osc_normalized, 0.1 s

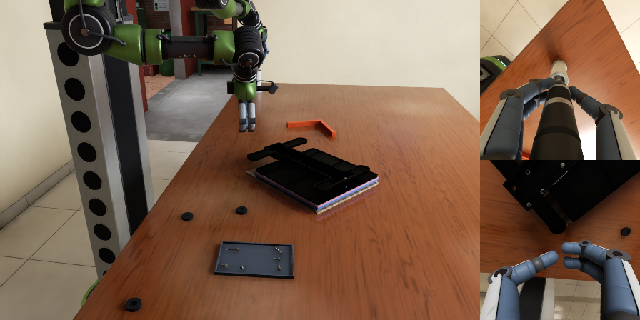R 333 -41 126, 2 -5 -100, 34 -94 5, 5, tips 0 -11 129, 12 11 130, -12 11 130. L 168 783 143, -1 0 -100, 65 76 -1, 20, tips 0 19 145, 12 -16 146, -12 -19 146. Base. Camera 600 -1011 511, -25 87 -42, 96 27 -2

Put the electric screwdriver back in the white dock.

[0.000, 0.000, 0.000, 0.000, 0.000, 0.000, 0.92, 0.000, 0.000, 0.000, 0.000, 0.000, 0.000, 0.000, 0.000, 0.000, 0.000, 0.000, 0.000, 0.000, 0.000, 0.000, 0.93, 0.000, 0.000, 0.000, 0.000, 0.000, 0.000, 0.000, 0.000, 0.000, 0.000, 0.000, 0.000]
